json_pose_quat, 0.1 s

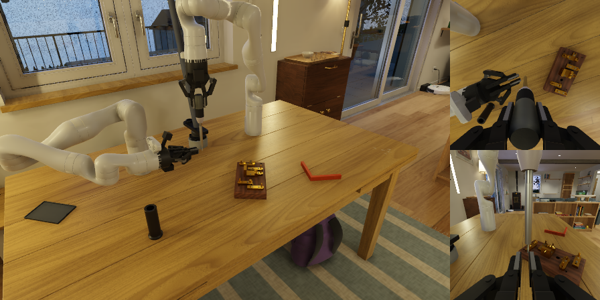R 332 -204 176, -1 99 -12, 100 1 0, 10. L 335 -158 367, 1 -2 -100, 36 93 -1, 31. Camera 1186 -616 687, -73 49 -48, 57 82 -3
{"right": {"position": [0.332, -0.204, 0.176], "rotation": [0.471, -0.525, -0.531, -0.469], "gripper": 0.010}, "left": {"position": [0.335, -0.158, 0.367], "rotation": [0.007, 0.184, 0.983, -0.008], "gripper": 0.031}}

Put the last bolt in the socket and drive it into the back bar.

{"right": {"position": [0.332, -0.229, 0.191], "rotation": [0.474, -0.520, -0.528, -0.475], "gripper": 0.050}, "left": {"position": [0.358, -0.135, 0.353], "rotation": [0.006, 0.183, 0.983, -0.008], "gripper": 0.000}}
